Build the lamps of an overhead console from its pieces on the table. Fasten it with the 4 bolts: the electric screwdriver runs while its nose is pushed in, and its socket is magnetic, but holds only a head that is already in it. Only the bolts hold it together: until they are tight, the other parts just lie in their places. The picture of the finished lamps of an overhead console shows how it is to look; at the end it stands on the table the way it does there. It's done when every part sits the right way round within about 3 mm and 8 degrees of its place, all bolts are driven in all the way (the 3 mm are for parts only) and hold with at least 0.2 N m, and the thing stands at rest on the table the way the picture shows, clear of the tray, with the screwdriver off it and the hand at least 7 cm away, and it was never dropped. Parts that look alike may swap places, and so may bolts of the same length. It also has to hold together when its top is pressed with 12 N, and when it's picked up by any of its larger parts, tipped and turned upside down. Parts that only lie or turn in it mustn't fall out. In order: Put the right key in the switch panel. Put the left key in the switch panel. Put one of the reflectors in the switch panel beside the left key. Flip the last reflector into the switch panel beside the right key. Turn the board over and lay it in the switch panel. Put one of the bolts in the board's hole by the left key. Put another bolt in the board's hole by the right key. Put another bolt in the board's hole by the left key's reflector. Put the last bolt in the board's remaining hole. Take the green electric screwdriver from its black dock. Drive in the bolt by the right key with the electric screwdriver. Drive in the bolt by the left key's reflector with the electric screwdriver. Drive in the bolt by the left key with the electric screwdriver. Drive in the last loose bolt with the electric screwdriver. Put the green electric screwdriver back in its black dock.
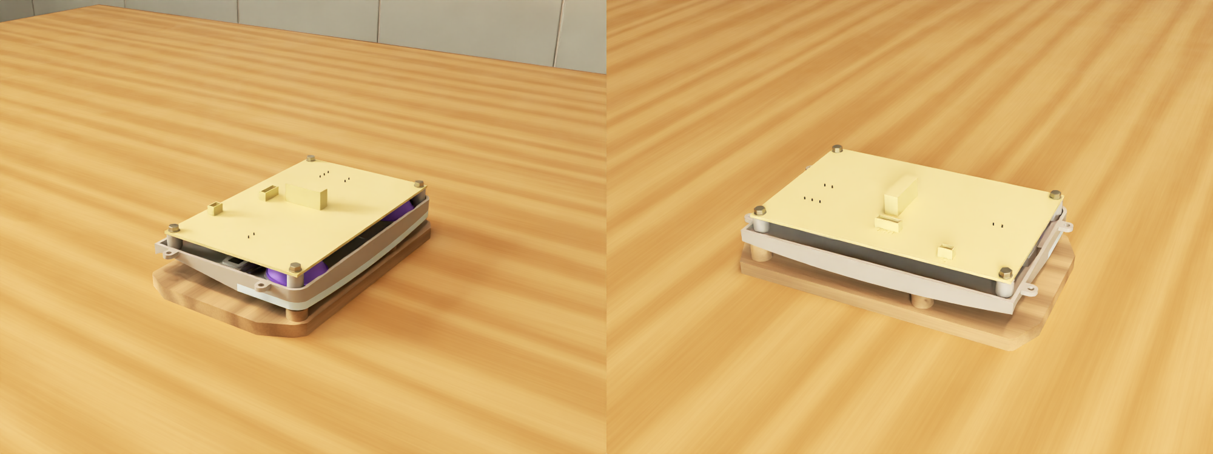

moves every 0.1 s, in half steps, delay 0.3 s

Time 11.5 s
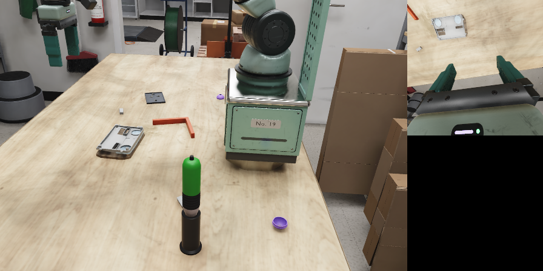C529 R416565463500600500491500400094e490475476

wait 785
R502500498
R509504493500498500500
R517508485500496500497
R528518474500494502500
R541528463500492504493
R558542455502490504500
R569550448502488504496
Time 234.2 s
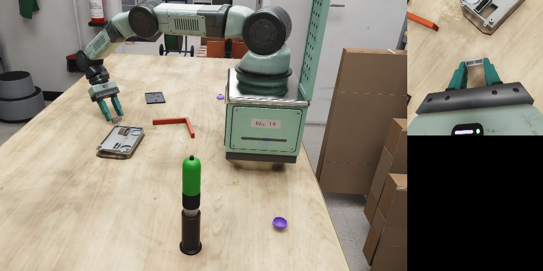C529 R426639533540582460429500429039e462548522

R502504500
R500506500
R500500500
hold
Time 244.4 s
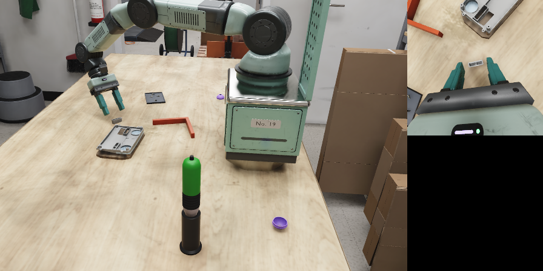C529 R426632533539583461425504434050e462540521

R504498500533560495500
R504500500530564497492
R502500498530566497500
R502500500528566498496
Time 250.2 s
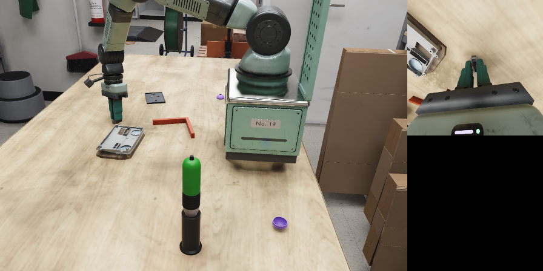C529 R427639532502599484429513570014e461519503

hold
R500500500500500500497
R500500500500500500497
R500500500500500500497
R500500500500500500497
R500500500500500500497
R500500500500500500497
R500500500500500500497
R500500500500500500497
R500500500500500500497
R500500500500500500497
R500500500500500500497
R500500500500500500497
R500500500500500500497
R500500500500500500497
R500500500500500500497
R500500500500500500497
R500500500500500500497
R500500500500500500497
R500500500500500500497
R500500500500500500497
R500500500500500500497
R500500500500500500497
R500500500500500500497
R500500500500500500497
R500500500500500500497
R500500500500500500497
R500500500500500500497
R500500500500500500497
R500500500500500500497
R500500500500500500497
R500500500500500500497
R500500500500500500497
R500500500500500500497
R500500500500500500497
R500500500500500500497
R500500500500500500497
R500500500500500500497
R500500500500500500497
R500500500500500500497
R500500500500500500497
R500500500500500500497
R500496500500500500497
R500492498500500500497
R500482498500500500497
R502474498500500500497
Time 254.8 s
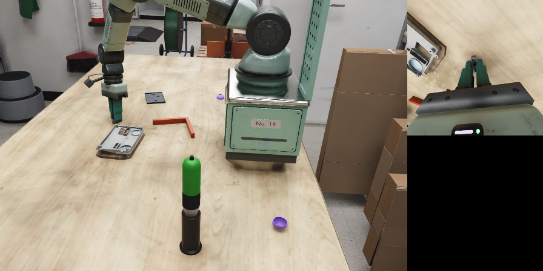C529 R427639532502599484429513570013e461519503

R505468490502494500497
R510466479504486502497e509466471
R518468459506474503505
R525474442508462505500
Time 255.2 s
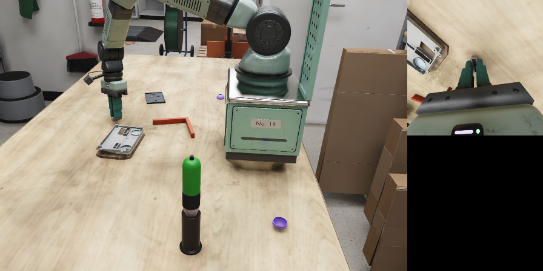C529 R427636532502599484429512570013e462516502

R535482423510452505500
R542488413511444507500
R539496421512448505500
R534502435510454505500
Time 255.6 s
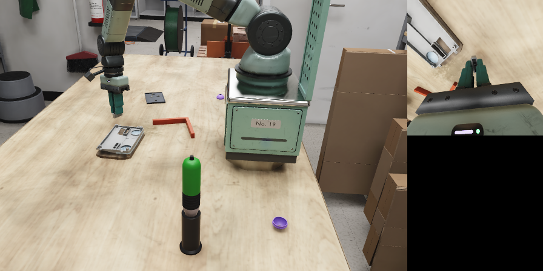C529 R430630524502599489418508557013e464507494

R526510454508468503500
R519512471504480502500
R511512485502490500500
R504508496
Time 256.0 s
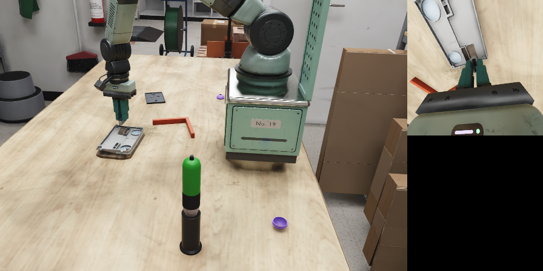C529 R438628508500600497403501524013e469498485

hold
R502502502
hold
R502500500
